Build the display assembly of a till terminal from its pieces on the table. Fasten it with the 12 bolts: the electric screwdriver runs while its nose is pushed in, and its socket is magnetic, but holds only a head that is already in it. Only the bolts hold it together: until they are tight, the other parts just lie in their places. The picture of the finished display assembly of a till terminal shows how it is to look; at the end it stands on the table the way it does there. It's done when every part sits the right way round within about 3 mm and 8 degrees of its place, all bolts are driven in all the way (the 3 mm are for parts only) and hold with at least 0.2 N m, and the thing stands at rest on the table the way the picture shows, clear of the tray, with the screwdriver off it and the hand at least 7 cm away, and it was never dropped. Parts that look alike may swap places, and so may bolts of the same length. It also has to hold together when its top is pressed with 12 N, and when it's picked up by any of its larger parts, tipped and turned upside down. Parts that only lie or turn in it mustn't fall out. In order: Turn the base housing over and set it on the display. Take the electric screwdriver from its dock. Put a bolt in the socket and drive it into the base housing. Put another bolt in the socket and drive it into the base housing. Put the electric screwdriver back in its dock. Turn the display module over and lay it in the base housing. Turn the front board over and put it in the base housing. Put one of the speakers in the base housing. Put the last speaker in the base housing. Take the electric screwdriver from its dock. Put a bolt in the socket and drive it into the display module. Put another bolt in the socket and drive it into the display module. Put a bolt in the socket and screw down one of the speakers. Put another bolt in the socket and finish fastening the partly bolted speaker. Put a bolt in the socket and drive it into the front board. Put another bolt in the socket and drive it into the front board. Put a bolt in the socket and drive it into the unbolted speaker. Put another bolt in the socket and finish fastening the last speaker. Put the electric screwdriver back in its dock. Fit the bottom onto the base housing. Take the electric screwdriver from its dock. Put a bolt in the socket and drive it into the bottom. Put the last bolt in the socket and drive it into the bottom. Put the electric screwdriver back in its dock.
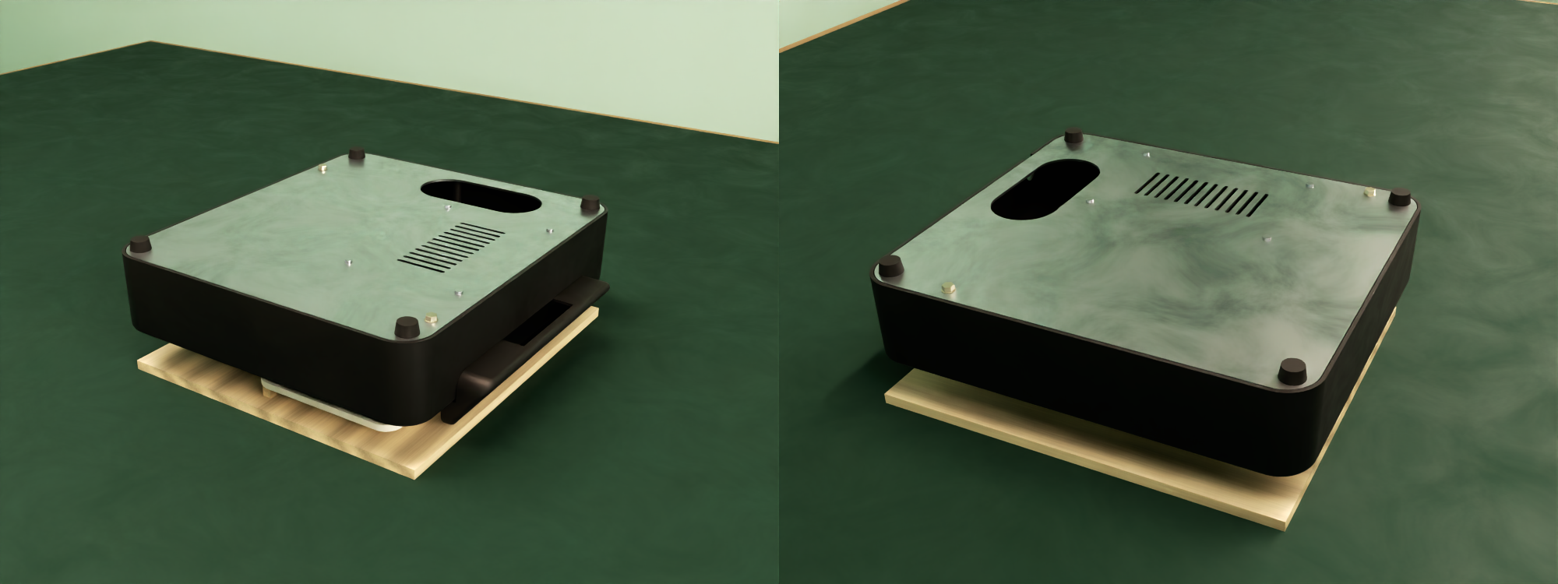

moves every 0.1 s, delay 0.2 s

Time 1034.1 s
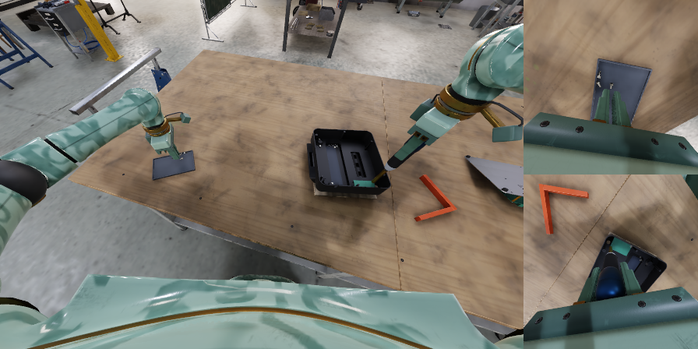C558 R590587319500600501418500443035e632531260 L423628350499600500524500403007e391567286 E503558

L500505501
L500505500
L500505500
L500505500
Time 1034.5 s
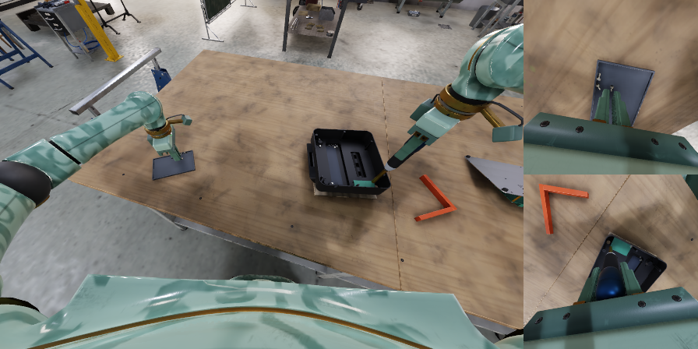C558 R590587319500600501418500443035e632531260 L423631350499600500524500403007e391568286 E503558

L501505500
L501503500
hold
hold
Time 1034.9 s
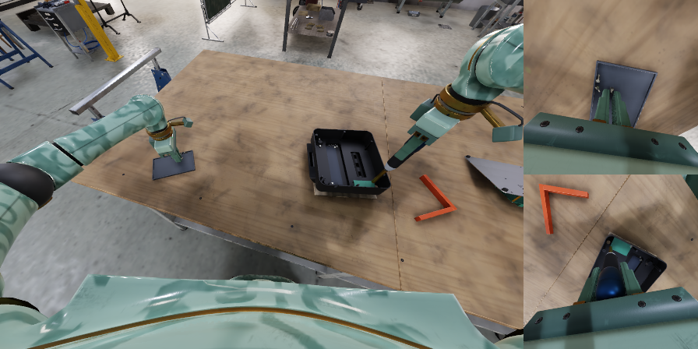C558 R590587319500600501418500443035e632531260 L423633350499600500524500403007e392569286 E503558

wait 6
L500501500
hold
L501501500
L501501500
L501502500
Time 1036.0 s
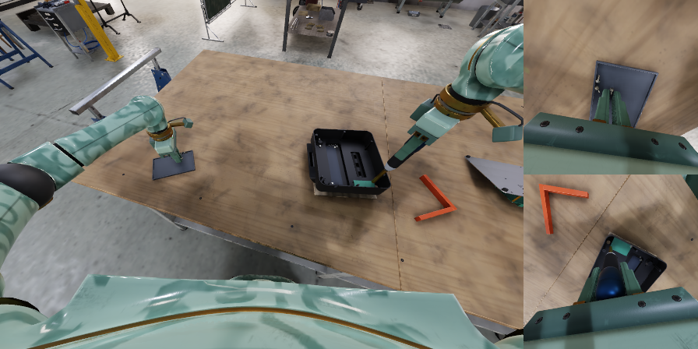C558 R590587319500600501418500443035e632531260 L423633350499600500524500403007e392569286 E503558

R500505499
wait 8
L500502500500500500497
hold
L500502501500500500505
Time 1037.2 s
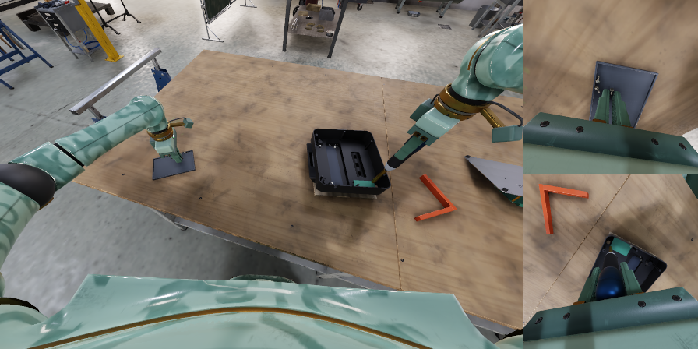C558 R590587319500600501418500443035e632531260 L423633350499600500524500403006e392569286 E503558

hold
hold
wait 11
L501502500500500500495
hold
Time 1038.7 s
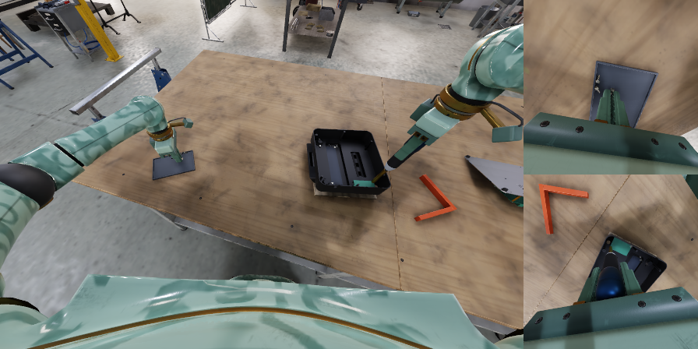C558 R590587319500600501418500443035e632531260 L423633350499600500524500403003e392569286 E503558

hold
hold
hold
hold
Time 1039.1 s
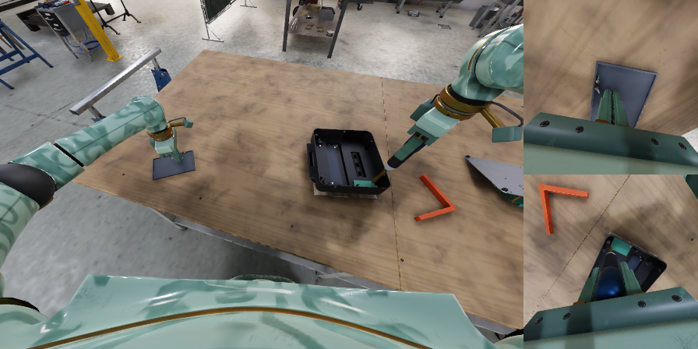C558 R590587319500600501418500443035e632531260 L423633350499600500524500403002e392569286 E503558

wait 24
L500501500
L501498500
L501493499
L501484499500502500500
L502477499501505500500
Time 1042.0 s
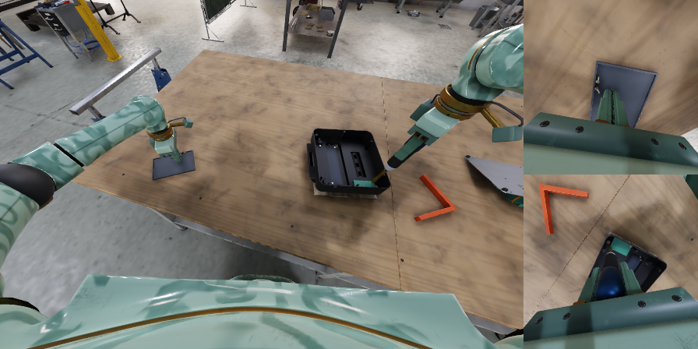C558 R590587319500600501418500443035e632531259 L423633350499600500524500403002e392569286 E503558

L508475499502512498500
L516478498503521497500
L524486495504530496500
L531493493506537495500
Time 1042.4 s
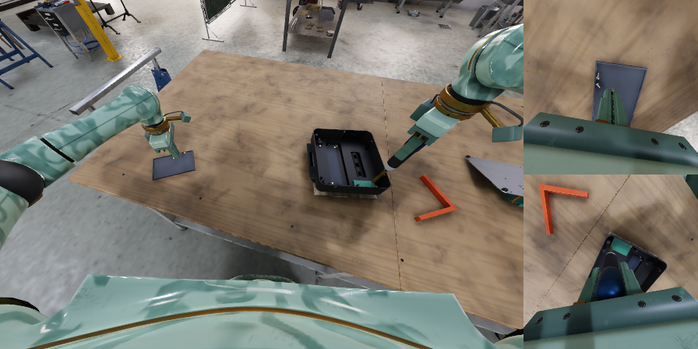C558 R590587319500600501418500443035e632531260 L425625350501600502516502401002e390566285 E503558

L535497492507541494500
L536497491508542494500
L536497489510542495500
L536498489512541496500
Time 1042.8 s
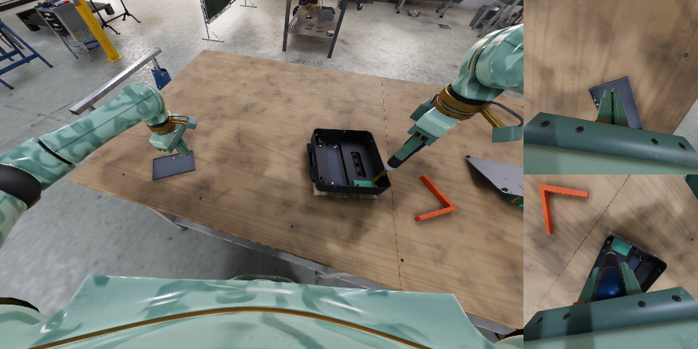C558 R590587319500600501418500443035e632531260 L437621347510599508465511407002e389567284 E503558

L535497490513541497500
L535495491514541497500
L534495492515541498500
L534496492516540499500
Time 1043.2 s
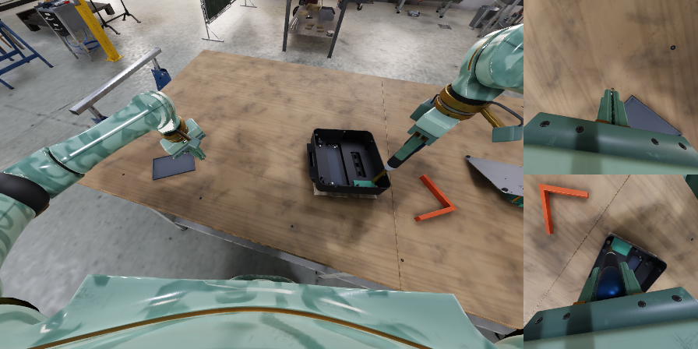C558 R590587319500600501418500443035e632531260 L452619342522596514420526447002e390571282 E503558

L534496492518539500500
L534497490519539500500
L534496489520538500500
L534495489521538501500e511512495
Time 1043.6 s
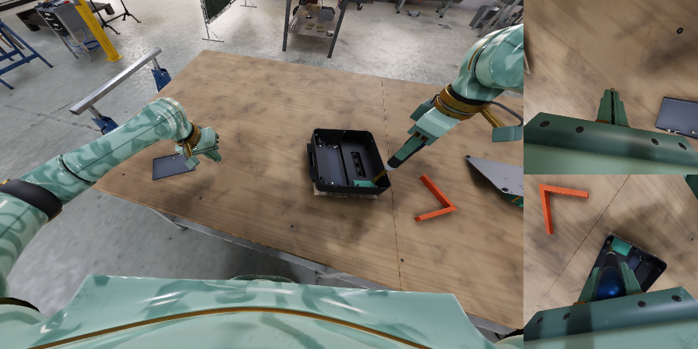C558 R590587319500600501418500443035e632531259 L467617339534592520406533508002e393576282 E503558

L533495491523537502500
L533495491524536502500
L533497490525535503500
R501506500 L534496489526535504500
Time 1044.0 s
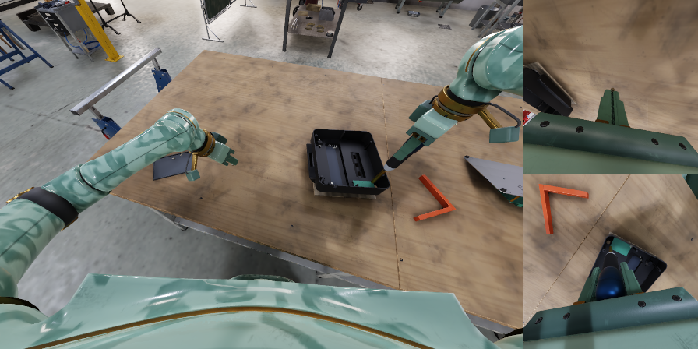C558 R590588320500600501418500443035e632531260 L481616335546585525427520565002e397582281 E503558

R501506499 L535495490527534504500
L534494490528533504500
R500505499 L534495491529531505500
L534496490530530506500
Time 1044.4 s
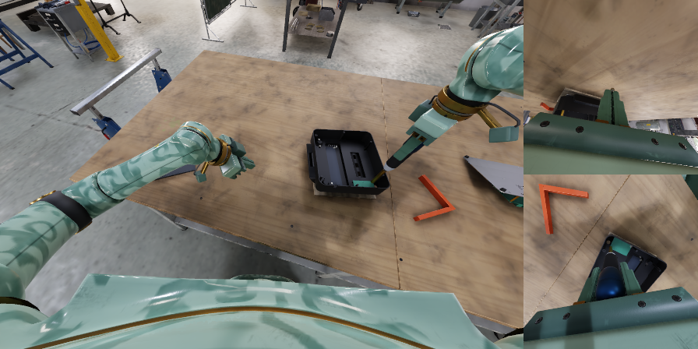C558 R590588320500600501418500443035e632531260 L495615330556577530470486594002e402586281 E503558

L534495490531530506500
L533495491531529507500
L533496491532528507500
L533495491533527507500
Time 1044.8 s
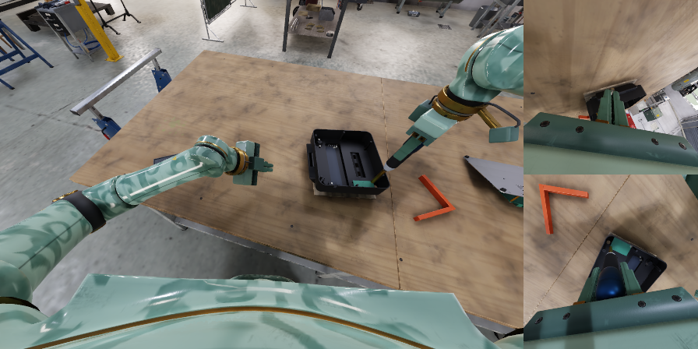C558 R590588320500600501418500443035e632531260 L510613326565568534514445582002e408588282 E503558

L533494490534525508500
L532494489535524508500
L533494489536523508500
L533494489536522509500
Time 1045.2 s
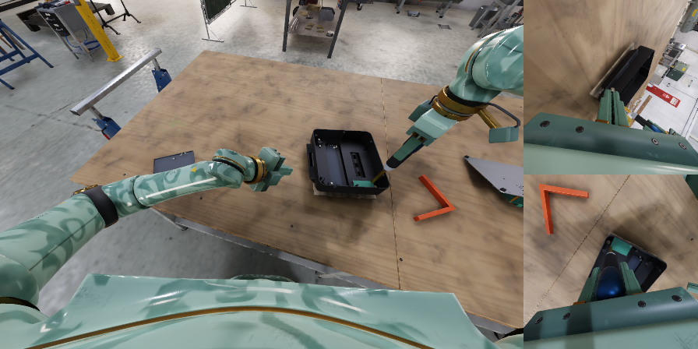C558 R590588320500600501418500443035e632531260 L524611322572558538547419535002e414588286 E503558

L534495491537520509500
L534496491537519509500
L533495491538518510500
L532495491539516510500
